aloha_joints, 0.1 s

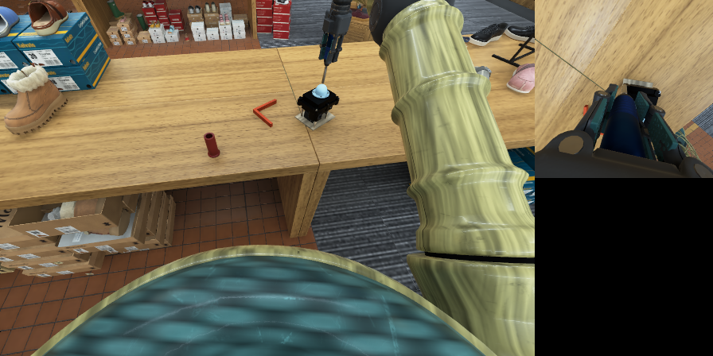R joints 112 -2 -2 33 4 -78 57, 1045 -189 232, 0 3 -100, -83 -56 -2, 31. Torso joints 578. Base. Camera 124 3 656, 59 3 -81, 6 -100 0
[1.951, -0.038, -0.035, 0.582, 0.074, -1.366, 0.988, 0.28, 0.578, 0.000, 0.000, 0.000]

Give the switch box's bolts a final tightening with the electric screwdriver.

[1.968, -0.047, -0.046, 0.622, 0.088, -1.342, 1.065, 0.00, 0.578, 0.000, 0.000, 0.000]
